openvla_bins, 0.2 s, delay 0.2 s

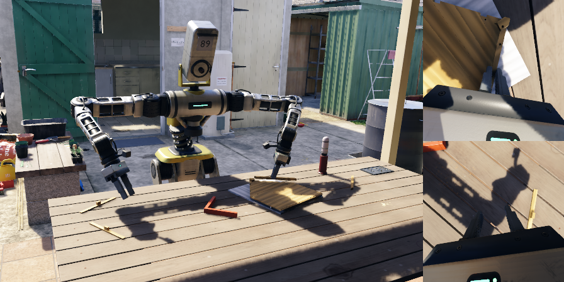R -312 197 1471, 46 89 -1, -24 11 -97, 48. L 290 163 1841, -28 92 26, 7 -25 97, 9. Base. Camera 666, 3 -97 -25

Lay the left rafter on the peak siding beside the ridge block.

101 138 112 131 156 124 104 128 128 128 128 128 128 1 128 128 128
